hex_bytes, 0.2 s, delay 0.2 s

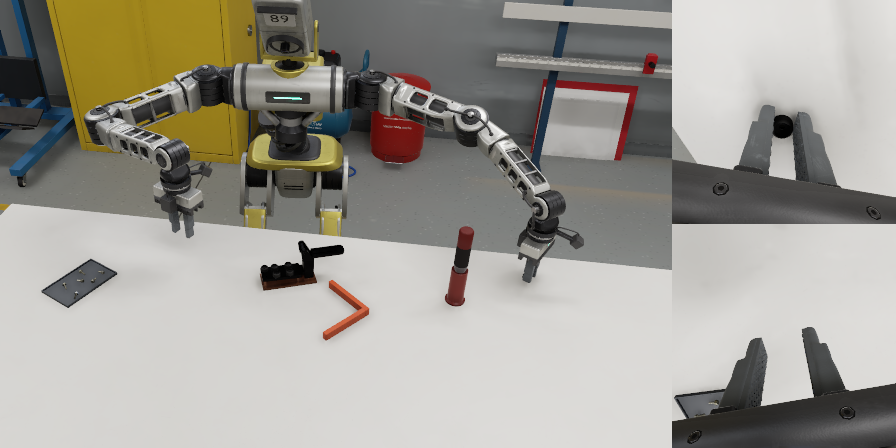R -351 944 1265, -1 100 0, 87 1 -49, 32. L 508 1040 1232, 0 100 0, -61 0 -79, 18. Base. Camera 1055, 1 59 81, 100 -2 0

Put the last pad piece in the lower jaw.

800800800800800800B5F7C782E711800800852EBA800800800
